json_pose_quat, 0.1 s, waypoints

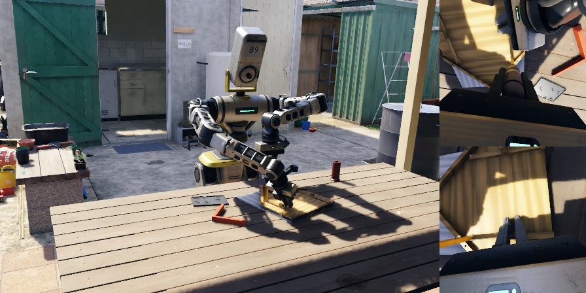R 504 -3 35, -24 52 -82, 91 42 0, 11. L 422 -55 153, 0 0 -100, 0 -100 0, 32. Base. Camera 1786 -891 666, -88 40 -25, 41 91 3
{"right": {"position": [0.504, -0.003, 0.035], "rotation": [0.253, -0.514, -0.803, -0.162], "gripper": 0.011}, "left": {"position": [0.422, -0.055, 0.153], "rotation": [0.001, -1.000, 0.000, -0.001], "gripper": 0.032}, "base": [0.000, 0.000, 0.000]}

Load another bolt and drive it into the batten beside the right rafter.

{"right": {"position": [0.504, -0.003, 0.033], "rotation": [0.256, -0.515, -0.802, -0.162]}, "left": {"position": [0.422, -0.055, 0.149], "rotation": [-0.003, -1.000, 0.001, 0.000], "gripper": 0.022}}
